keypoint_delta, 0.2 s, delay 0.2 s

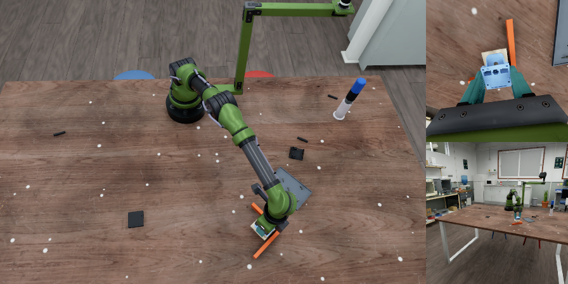R 193 939 249, 0 100 0, 73 0 69, 49. Camera 1013, 2 86 51, 100 -2 0

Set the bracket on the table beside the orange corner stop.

R507522500504499504497499497
